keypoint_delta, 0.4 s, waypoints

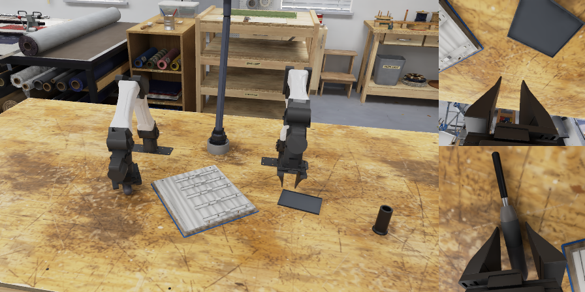R -353 783 1133, -10 96 27, 94 0 35, 52. L 243 675 954, -4 97 -25, 99 0 -16, 39. Camera 798, 1 49 87, 100 -2 0

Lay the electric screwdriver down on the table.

R499467499501502497502502494 L500500500504500499496500501
